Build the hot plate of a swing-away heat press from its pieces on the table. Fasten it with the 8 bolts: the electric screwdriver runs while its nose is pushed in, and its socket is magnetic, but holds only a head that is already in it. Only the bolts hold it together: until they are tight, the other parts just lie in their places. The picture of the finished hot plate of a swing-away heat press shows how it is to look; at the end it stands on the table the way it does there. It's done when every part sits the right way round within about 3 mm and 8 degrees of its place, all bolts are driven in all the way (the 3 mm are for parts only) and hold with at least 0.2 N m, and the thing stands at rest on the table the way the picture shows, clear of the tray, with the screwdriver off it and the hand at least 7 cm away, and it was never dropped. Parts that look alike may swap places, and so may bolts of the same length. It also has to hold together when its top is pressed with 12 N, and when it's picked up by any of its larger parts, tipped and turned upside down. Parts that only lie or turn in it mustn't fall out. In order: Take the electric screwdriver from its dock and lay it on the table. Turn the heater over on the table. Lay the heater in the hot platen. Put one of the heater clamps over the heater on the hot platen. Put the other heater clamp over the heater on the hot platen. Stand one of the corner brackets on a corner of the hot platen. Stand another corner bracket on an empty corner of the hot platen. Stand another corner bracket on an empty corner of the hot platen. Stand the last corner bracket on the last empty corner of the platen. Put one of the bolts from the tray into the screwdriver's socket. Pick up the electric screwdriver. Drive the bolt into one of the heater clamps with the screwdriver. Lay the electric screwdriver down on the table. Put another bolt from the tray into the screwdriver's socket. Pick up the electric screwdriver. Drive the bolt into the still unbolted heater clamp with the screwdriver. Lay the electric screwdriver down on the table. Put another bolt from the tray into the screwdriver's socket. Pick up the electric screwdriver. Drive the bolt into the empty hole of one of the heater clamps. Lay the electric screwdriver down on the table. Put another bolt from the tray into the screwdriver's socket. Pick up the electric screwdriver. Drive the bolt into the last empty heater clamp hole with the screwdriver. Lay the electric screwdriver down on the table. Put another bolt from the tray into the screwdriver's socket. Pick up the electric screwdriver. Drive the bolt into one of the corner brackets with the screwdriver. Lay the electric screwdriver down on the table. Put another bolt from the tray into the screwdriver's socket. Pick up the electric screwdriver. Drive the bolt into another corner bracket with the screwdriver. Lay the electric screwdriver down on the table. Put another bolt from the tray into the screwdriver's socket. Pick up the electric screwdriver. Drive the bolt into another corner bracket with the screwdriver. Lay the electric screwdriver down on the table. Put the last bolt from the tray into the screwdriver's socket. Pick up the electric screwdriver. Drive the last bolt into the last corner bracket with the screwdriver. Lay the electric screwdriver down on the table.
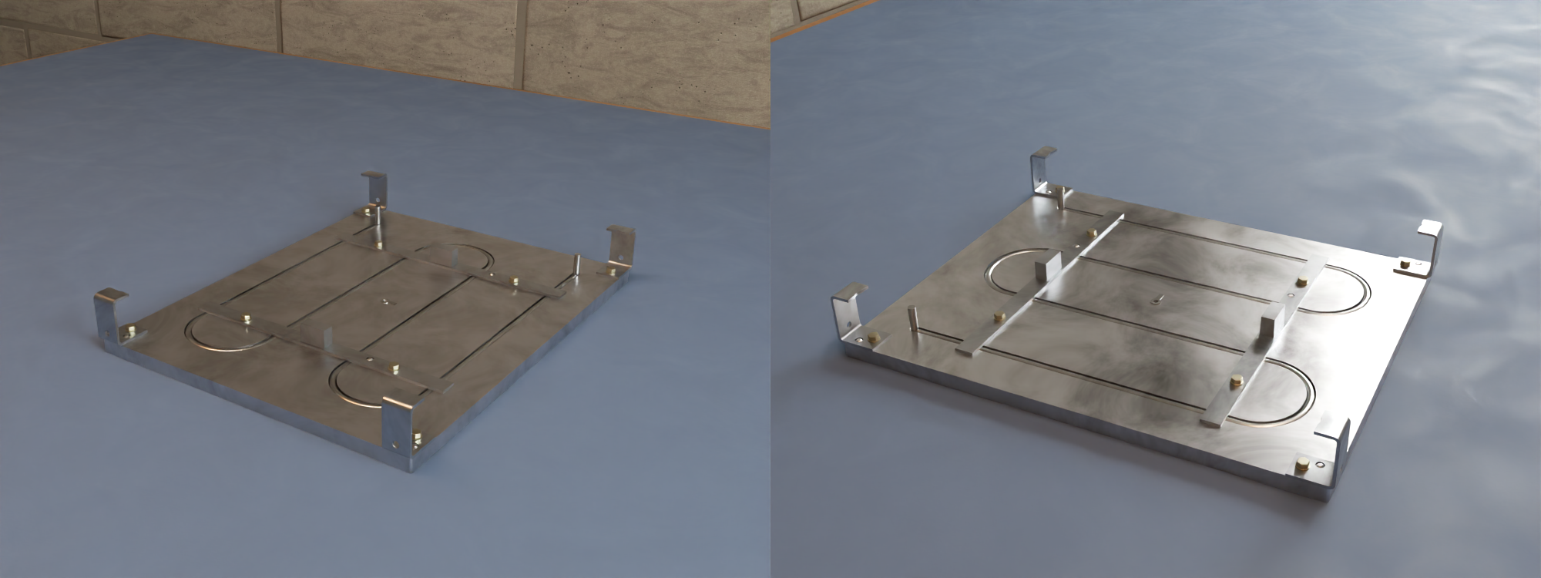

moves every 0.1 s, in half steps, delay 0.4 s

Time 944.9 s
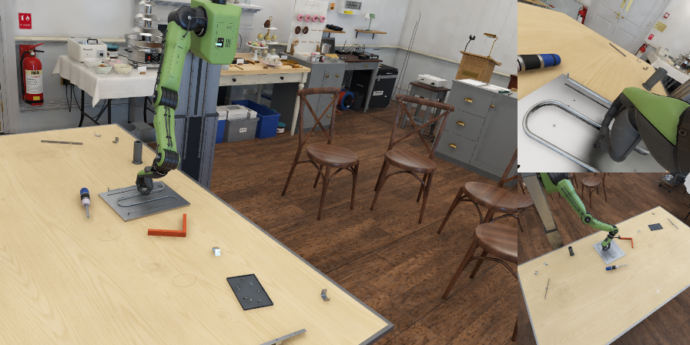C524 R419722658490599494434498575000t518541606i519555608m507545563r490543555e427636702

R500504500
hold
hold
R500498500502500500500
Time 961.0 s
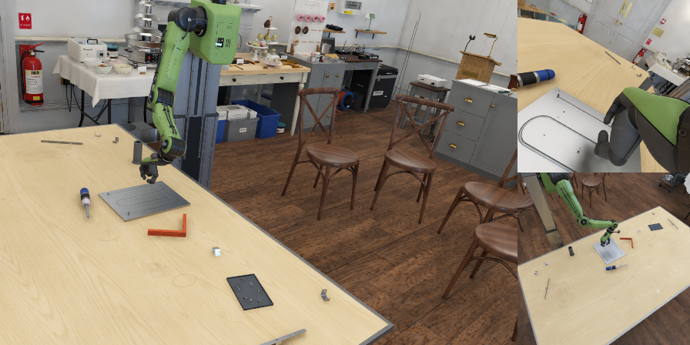C524 R422709660487599494433495574006t517532606i518562608m506544574r490540566e422639709

Rt498480499i505512499m502539513
Ri503504499m502521500
Rt499496499
hold
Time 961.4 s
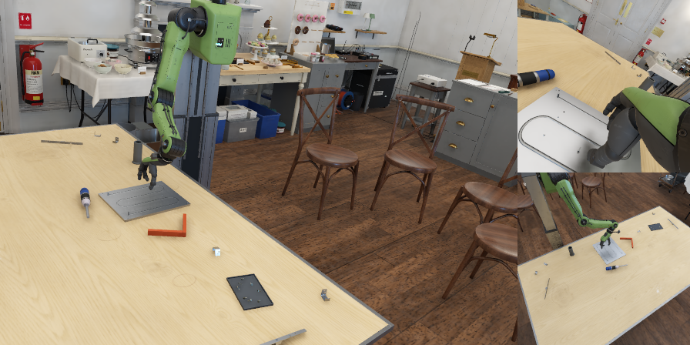C524 R422709660487599494433495574070t517501625i519598626m504573622r490540566e422639709

hold
hold
hold
hold
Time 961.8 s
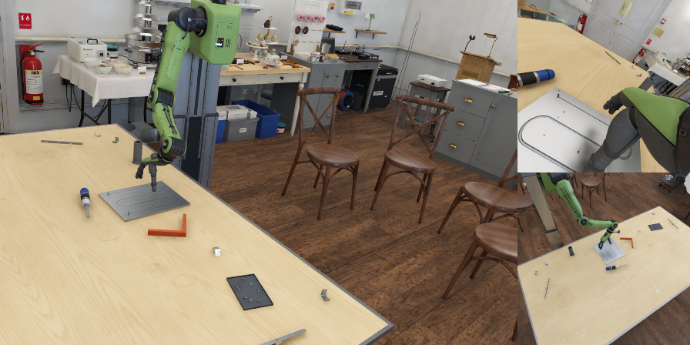C524 R422709660487599494433495574096t515488623i523605624m506605626r490540566e422639709

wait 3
R499498496500498500500t500506501i500493501m500495500
R493492481496494497500t500513501i500486501m500488500
R484484463495488495500t500514501i501487500m500488500
R467472444495480495500i501489500m500488500
R455464433499472496500i500488500m500488500
R444466438503466496500t500504498i500494500m500488500
R442472449509464497500t500510500i500496500m500495500
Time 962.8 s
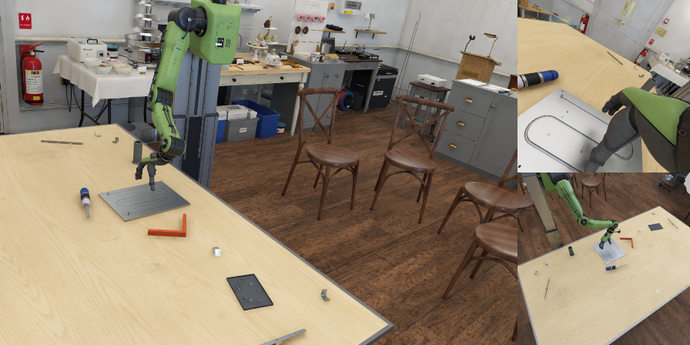C524 R421708658488599493431497572086t515496624i523594626m506597625r490540566e421639708

R440474461512466500500t500510500i500497500m500495500
R441474467514468500500t500509500i500493500m500495499r500500499
R446478474514472502500t501521497i499485498m500487497r500500497
R457484480510478502500t503535491i498481496m500481495
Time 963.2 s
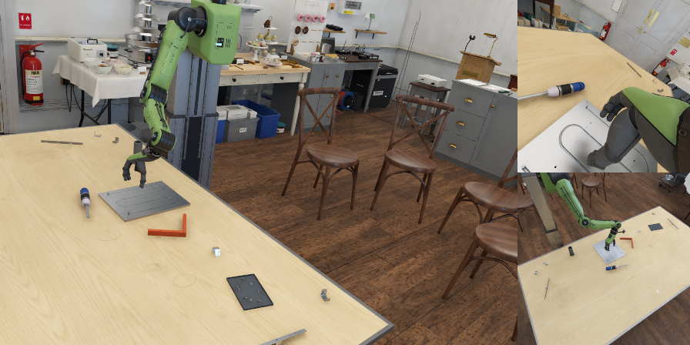C524 R411701646493599491417500556063t515505624i524583625m506583625r490540566e415635704

R473490489506486501500t500496500i500505500m500503501r500500502
Ri501512502r500500503
Rt498478504
R502500502
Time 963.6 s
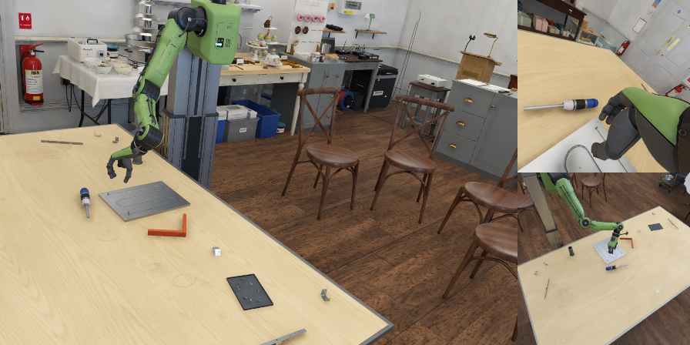C524 R399696640494600500407495537033t516524623i523571624m506573624r490540564e408631700

hold
hold
R498500502 B500500496
R491502503500502502500 B500500488
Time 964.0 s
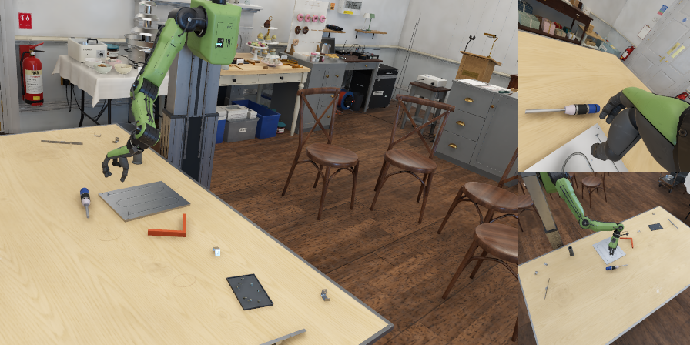C524 R397696639494600501406494533048t515516624i524579625m506578625r490540566e406630699

R479504506501506504500 B500500477
R468506511501508506500 B500500466
R463506514501508506500 B500500457
R463508516501508506500 B500500449
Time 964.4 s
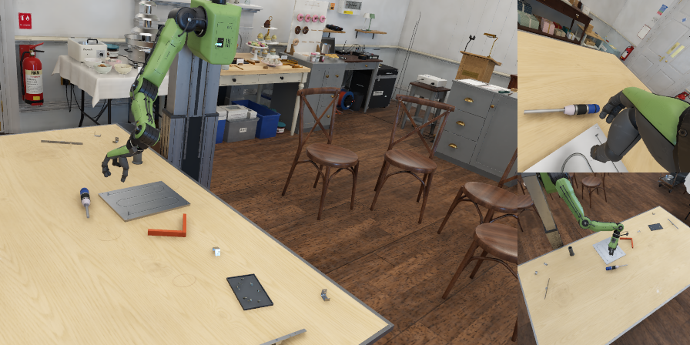C524 R396696639494600501406494533050t515514624i524579626m506579625r490540566e406630700

R467506517501508506500 B500500441
R469506517503506507500 B500500434
R473506516503506505500 B500500428
R475506514501506504500 B500500423
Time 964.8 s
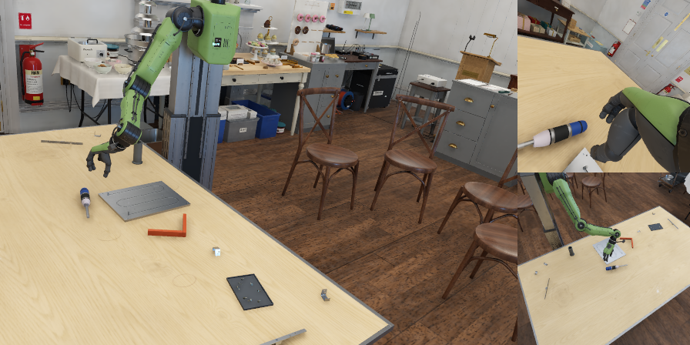C524 R376697649490599504413489547050t515514624i524579626m506579625r490540566e397630705

R480504513501504504500 B500500419
R483504513501504504500 B500500417
R490502510 B500500416
R495500507502502502500 B500500415
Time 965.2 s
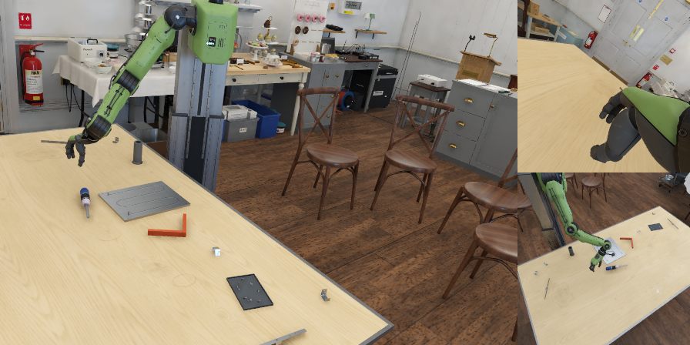C524 R346699672487599509427485567050t515514624i524579626m506579625r490540566e383629718

R497500506 B500500416
R500500500500500500500 B500500419
R505498495 B500500422
R508496491498498500500 B500500427
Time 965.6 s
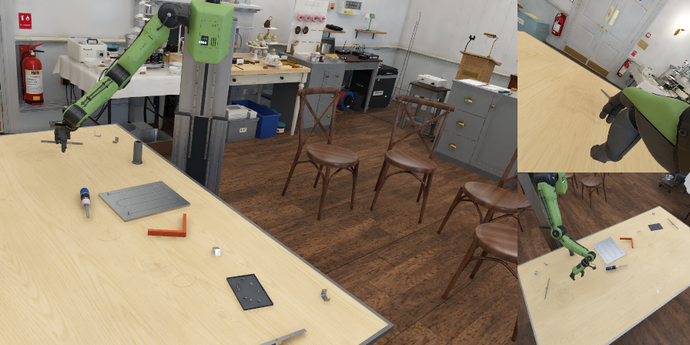C524 R321700705488598513447483583050t515514624i524579626m506579625r490540566e370628737

R509494485498496500500 B500500433
R511494482498496498500 B500500440
R510494475496494497500 B500500448
R511494471494494497500 B500500456
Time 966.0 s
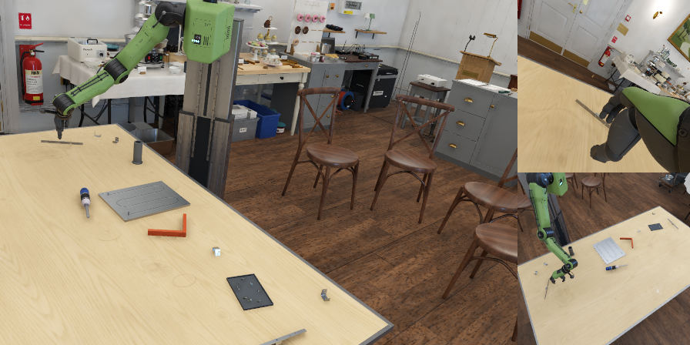C524 R308699738492599515468483593050t515514624i524579626m506579625r490540566e362628759

R512492468494494497500 B500500465
R512492466494494497500 B500500475
R510492463492492497500 B500500486
R511492461492492497500
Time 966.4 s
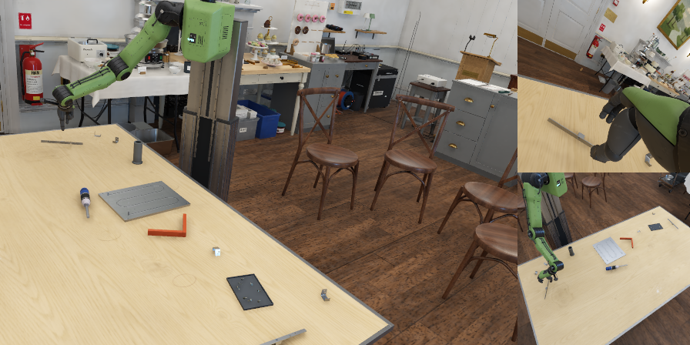C524 R304698760495599513481486597050t515514624i524579626m506579625r490540566e360629776

R508492463492492497500
R507494471
R505498483496496499500
R503500492498498500500
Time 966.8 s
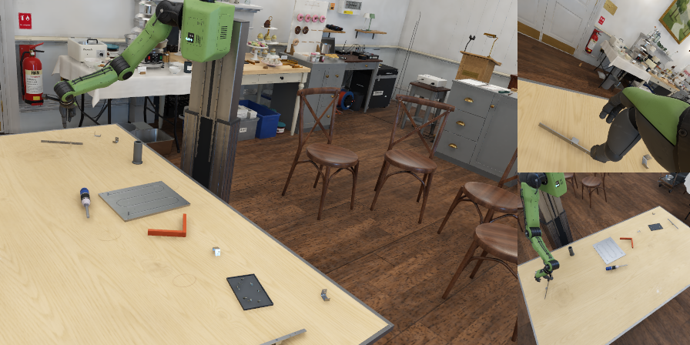C524 R305697762497600509482491598050t515514624i524579626m506579625r490540566e361629783

hold
hold
R500500498
hold
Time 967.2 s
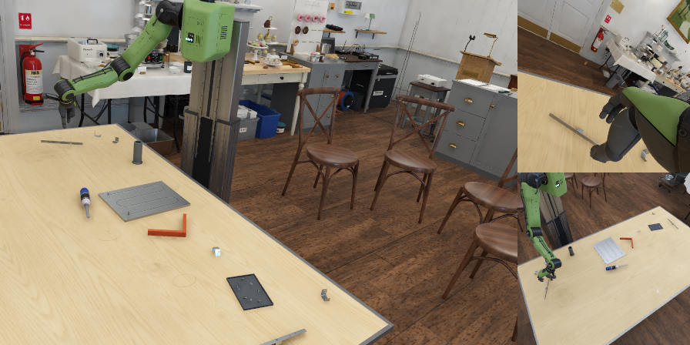C524 R306696757498600506478494597050t515514624i524579626m506579625r490540566e362630781

R500500500
R500500500
hold
R500504500
R500520500e500520500
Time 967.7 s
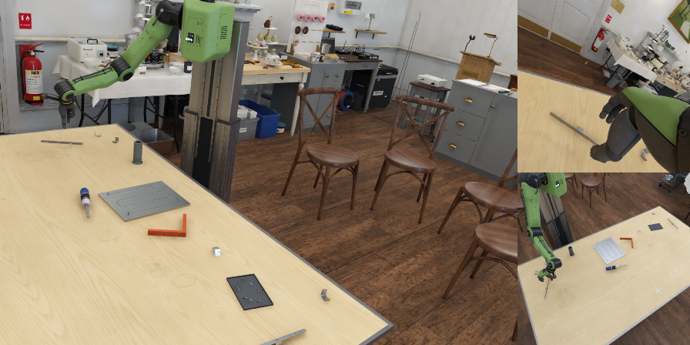C524 R306696757498600506478494597050t515514624i524579626m506579625r490540566e362630781

R500536498e500540500
R500546498e500550502
R500542498e500546500
R500532500e500534500
R500516500
hold
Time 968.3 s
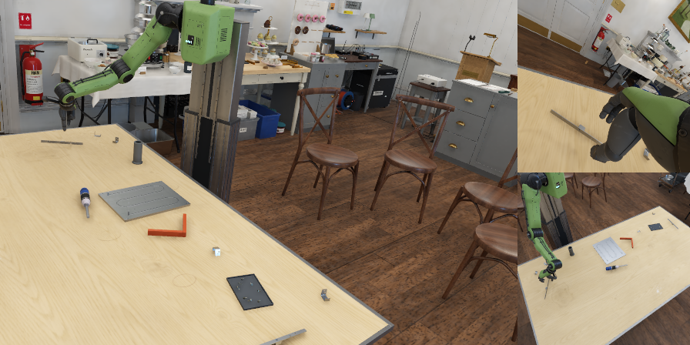C524 R306700757498600506478494597050t515514624i524579626m506579625r490540566e362634781

hold
hold
hold
hold
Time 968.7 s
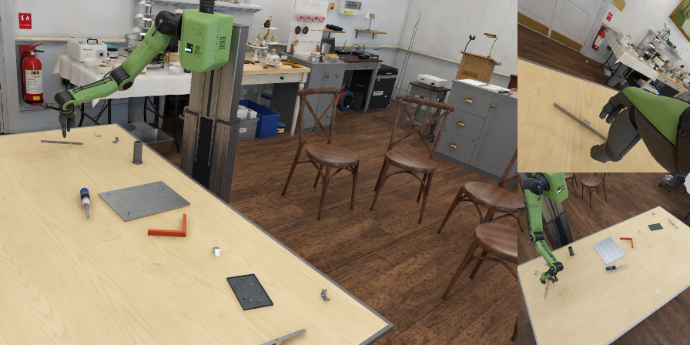C524 R306707757498600506478494597050t515514624i524579626m506579625r490540566e362641781

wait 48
R502502500
R503508505
R507516509500502500500
R510528514
R511536516500502500500
R510538514498502500500
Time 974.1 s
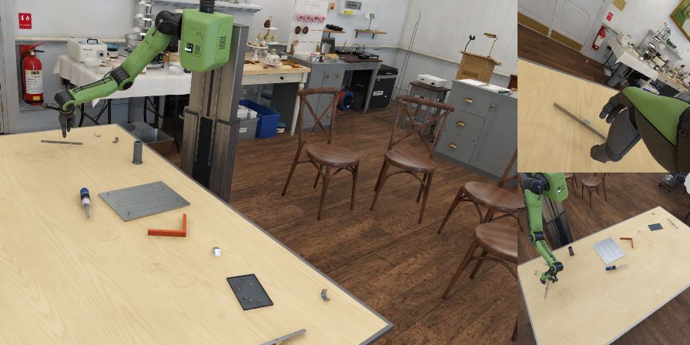C524 R306707757498600505478494597050t515514624i524579626m506579625r490540566e362641781

R507534509
R503530505498500500500
R500524500498500498500
R498518498498502500500
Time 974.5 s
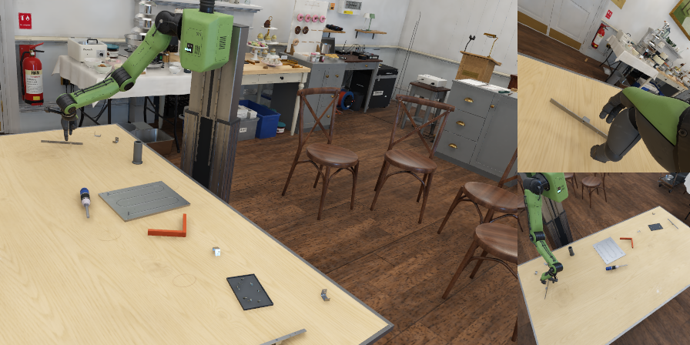C524 R308712759498600505479494598050t515514624i524579626m506579625r490540566e364642782

R499512496498502500500
hold
hold
R500500500
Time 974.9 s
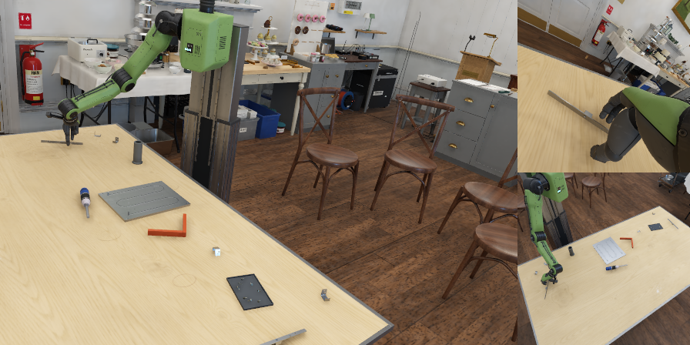C524 R309719760499600504480496598050t515514624i524579626m506579625r490540566e365643780

hold
hold
hold
hold
hold
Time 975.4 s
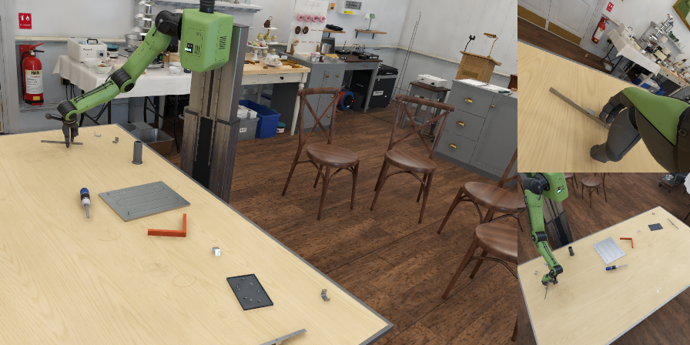C524 R309720760500600503480497598050t515514624i524579626m506579625r490540566e365642778

R501500496
R501500492498500500500
R504500490
R504500490
R504498490498500500500
R501498492
R501500494
hold
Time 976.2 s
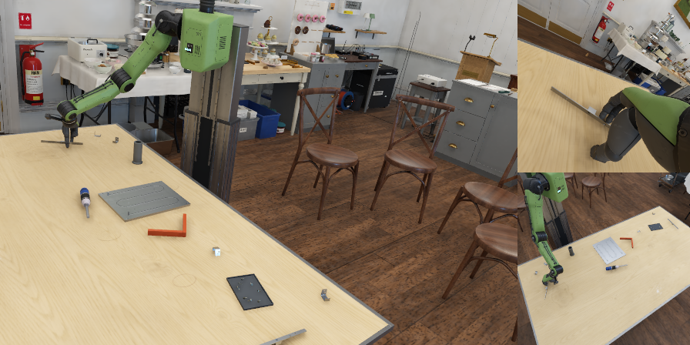C524 R309720759500600502480498598050t515514624i524579626m506579625r490540566e365642778

hold
hold
hold
hold
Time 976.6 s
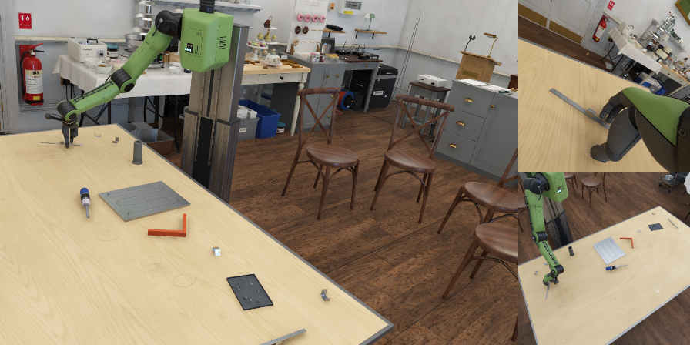C524 R309720757500600501480499598050t515514624i524579626m506579625r490540566e365642777

hold
R500498500
R502490500502500500500
R502480500
R502468500504500503500
R500458500504498503500
R500460500504498503500
R500470498504500501500
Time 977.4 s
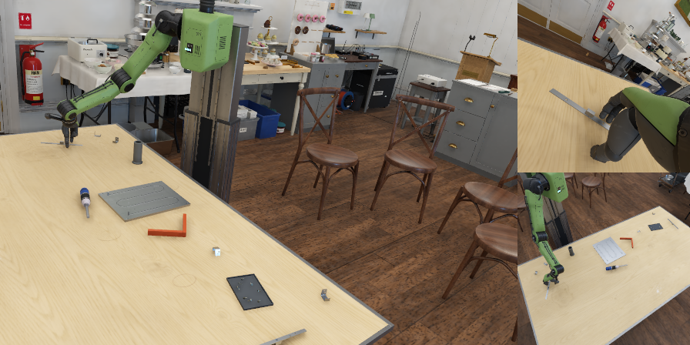C524 R309719757500600502480498598050t515514624i524579626m506579625r490540566e365642777

R502484498
hold
hold
hold
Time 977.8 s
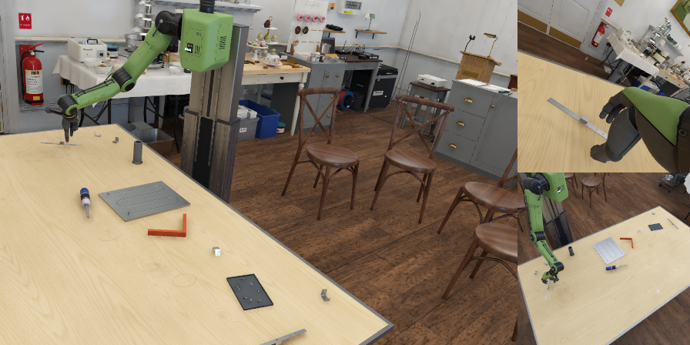C524 R309711757498600504480496598050t515514624i524579626m506579625r490540566e364642781

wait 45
Rt500499500i500501500
Rt500494501i498508501m499491497
Rt500485501i495517501m499474480
Rt500478499i493521499m500467461
Rt500481498i494517497m501477457
Rm501491472
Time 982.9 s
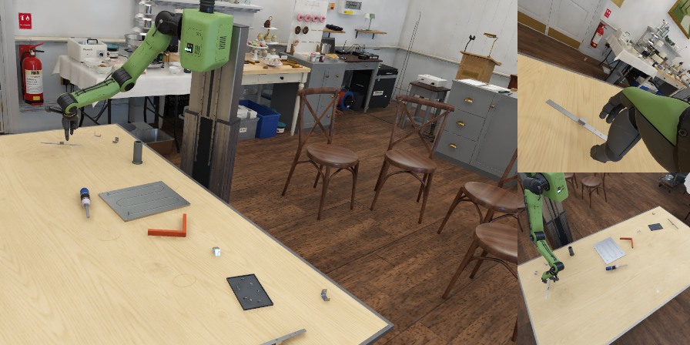C524 R310710757498600505480495598051t515514624i524580626m506579625r490540566e364642781

Rt500495499m501499489
Rm500500496
hold
hold
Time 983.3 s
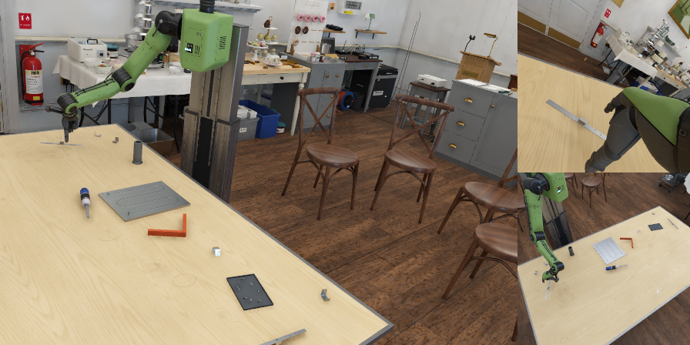C524 R310710757498600505480495598066t515492624i517602625m506545587r490540566e364642781

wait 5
R500498502t500505502i499497501
R493484505499496506500t500514502i499489502
R486464512498492512500t500513501i500488501
R482440519501490518500t500510499i500488498
R485424528503492521500t500507495i500490492
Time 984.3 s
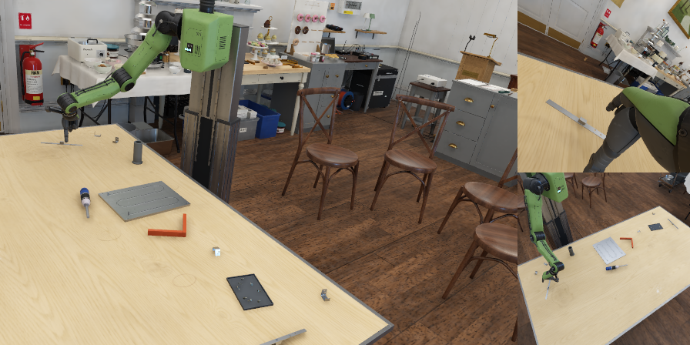C524 R310710757498600505480495598072t515488623i516605624m506544575r490540566e364642781

R493430527505496517500t500510488i501487482
R503444521506500511500t501511484i501489485
R504468511505502505500t501510487i501490491
Ri500497498
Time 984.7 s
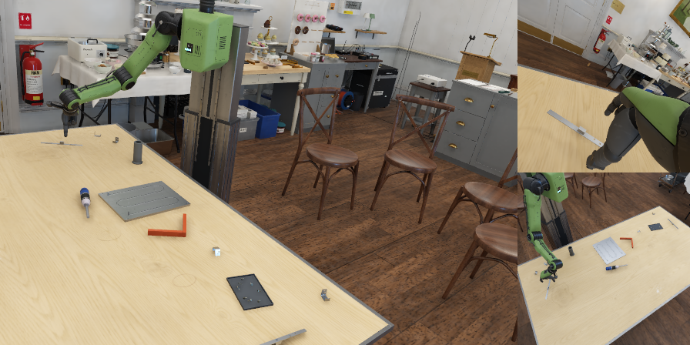C524 R307703759490599505476493597051t515502625i515591625m506544575r490540566e364641788

Ri501497499
Rt500503499i500499500
Rt500505499i501495499m500500499r500500499
Rt501512497i502489496m500500497r500500497
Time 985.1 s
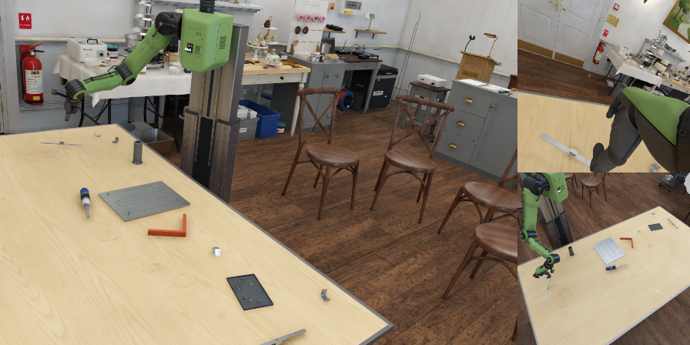C524 R306691763481598508475487596030t516515609i516576608m506544575r490540566e362639797

R500506500t502517495i503484493
R500520500t500498501i499504502m500500501r500500501e500522500
R500538500m500500502e498542500
R500552500i498511504e498558500
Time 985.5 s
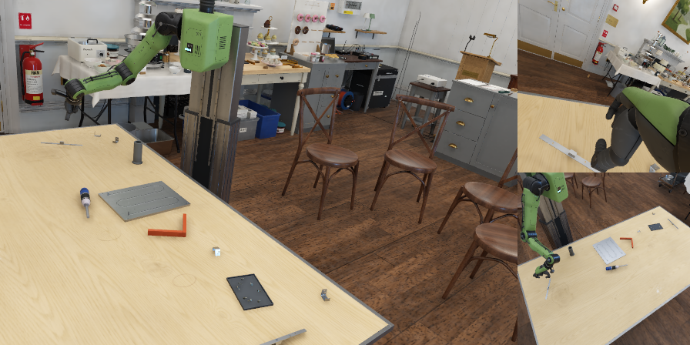C524 R306691764481598508476487596023t516520606i517572607m506544574r490540566e362639796

R500556498e498562500
R500560498e498566500
R502558498e498568500
R500550498e496564501
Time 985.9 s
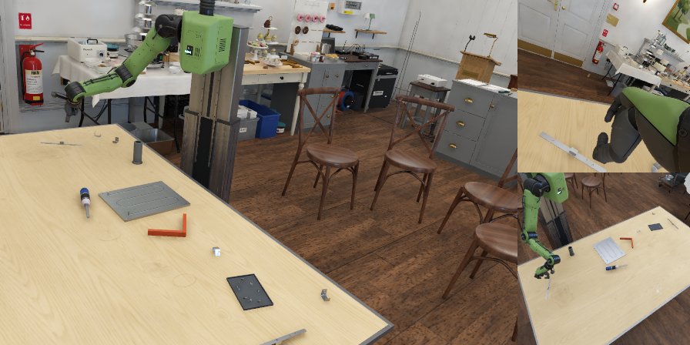C524 R306696764481598508476487596016t517525606i517569607m506544574r490540565e362643796

R500538500e493554503
R500520500e493538503
hold
hold
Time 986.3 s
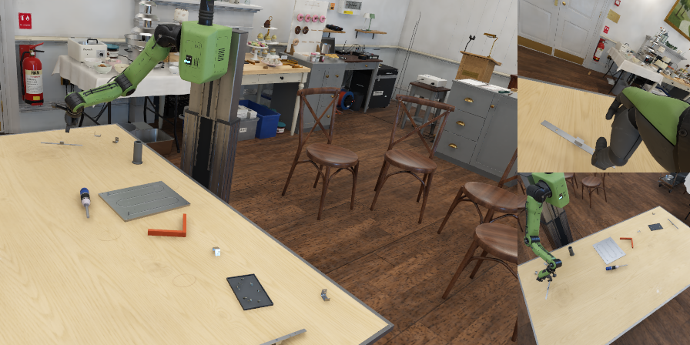C524 R306708764482598508476488596022t516522607i517573608m506544574r490540566e362653796

R500498500
hold
hold
hold
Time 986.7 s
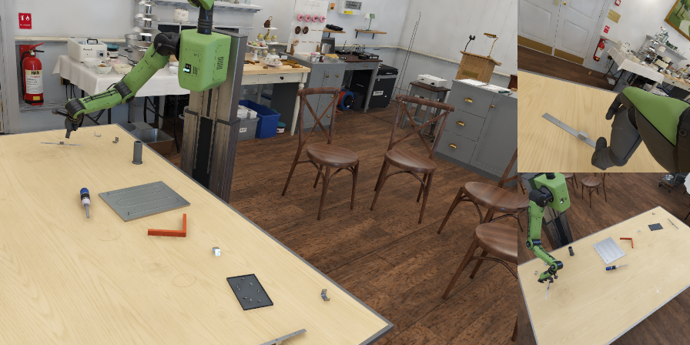C524 R306713764481598509476487596022t516522607i517573608m506544574r490540566e362661797

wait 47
Rt500501500i500499500
R494502499502504498500t501505500i501495500
R486506498503508494500
R475512494504514489500i501495500
R467518490505518483500i500496500
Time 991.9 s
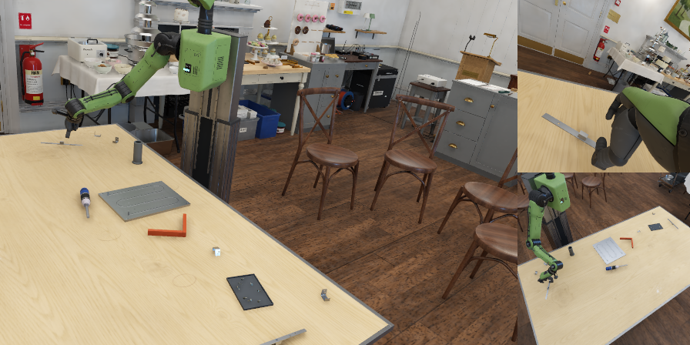C524 R306713764481598509476487596022t516522607i517573608m506544574r490540566e362661796

R474524496505518483500
R489530504505514485500t500502499
R501530508502508490500t499500499i500498499
R503526505t500507497i501492497m500500498r500500498
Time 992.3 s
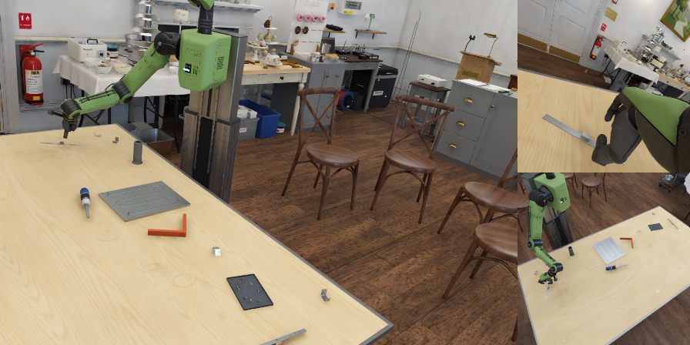C524 R304714763486598511481486597015t517526607i518568608m506544574r490540566e360660791

R502520500498500500500t501513495i502486494m500500497r500500497
R499514496496498501500t501513495i502488494m500500497r500500497
R497508493t500496503i499507503m500500502r500500502
R499504496498500502500m500500502
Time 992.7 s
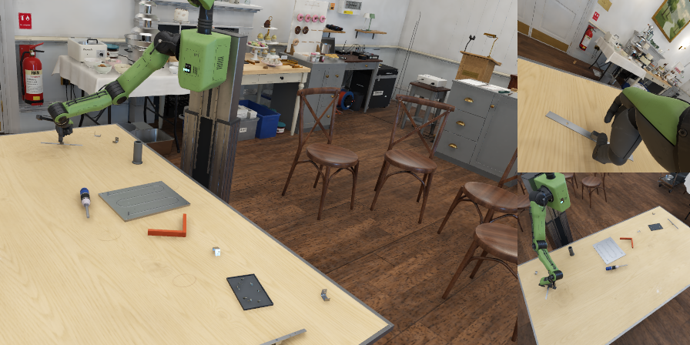C524 R301720763498599515489485598012t517528606i518565607m506544574r490540566e357659780

Rm500500502
Rm500500501
Rt500498500
hold
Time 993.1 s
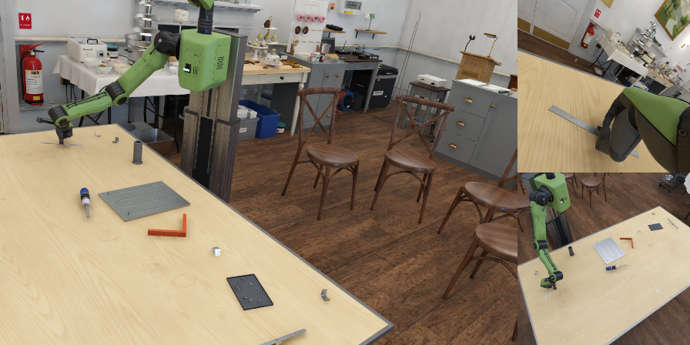C524 R301724763498599513488487598000t518538602i519554603m506544571r490540563e358659779

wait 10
R500502500
R500508500
R500510500
R500510500498500500500
R500506500
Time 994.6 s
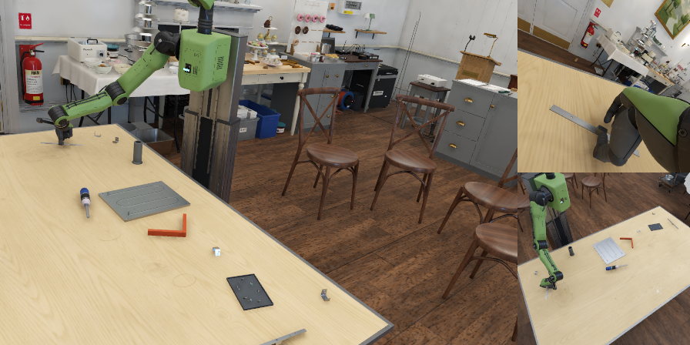C524 R301724763498599512489487599010t517529606i518565608m506544574r490540566e358659779

hold
hold
hold
hold
